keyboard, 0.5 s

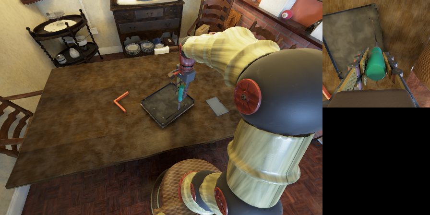R 117 565 498, 1 100 1, 52 0 -86, 33. Base. Camera 1536, 0 82 57, 100 0 0

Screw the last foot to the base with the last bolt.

> d47 r34 w29 x33
